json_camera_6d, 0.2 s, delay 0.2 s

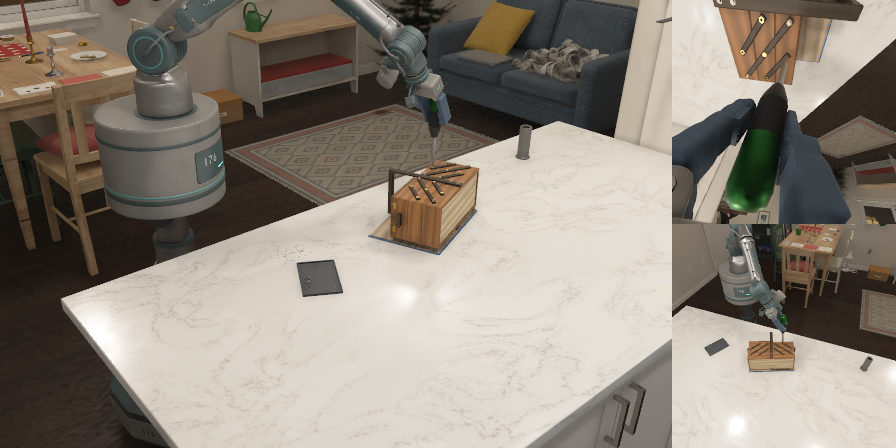R 257 -293 1886, 35 57 75, -75 -31 58, 36. Base. Camera 1674, -1 -88 -47
{"arm": {"position": [0.257, -0.293, 1.886], "rotation": [-0.561, 0.764, -0.319, -0.752, -0.309, 0.582], "gripper": 0.036}, "base": [0.000, 0.000, 0.000]}

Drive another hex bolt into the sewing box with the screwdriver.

{"arm": {"position": [0.257, -0.289, 1.888], "rotation": [-0.560, 0.763, -0.324, -0.751, -0.302, 0.587], "gripper": 0.000}, "base": [0.000, 0.000, 0.000]}
